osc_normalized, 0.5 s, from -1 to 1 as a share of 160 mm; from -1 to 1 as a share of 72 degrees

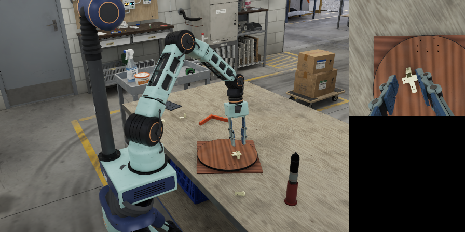R 514 91 873, -5 -20 -98, -97 26 -1, 38. Base. Camera -315 -1018 1635, 38 83 -41, 90 -44 -6

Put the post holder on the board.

[-0.010, -0.011, -0.119, -0.006, 0.003, 0.007, 0.60, 0.000, 0.000, 0.000]
